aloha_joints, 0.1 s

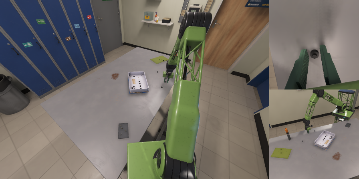R joints 18 49 103 -1 28 1, 834 -246 -1, 0 -1 -100, 30 95 -1, 25. Torso joints 583. Base. Head -4 46. Camera 20 189 745, 69 -5 -72, -7 -100 0
[0.306, 0.851, 1.794, -0.020, 0.488, 0.014, 0.24, 0.583, 0.000, 0.000, 0.000, -0.069, 0.803]

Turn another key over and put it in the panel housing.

[0.306, 0.850, 1.794, -0.020, 0.489, 0.014, 0.09, 0.582, 0.000, 0.000, 0.000, -0.070, 0.802]
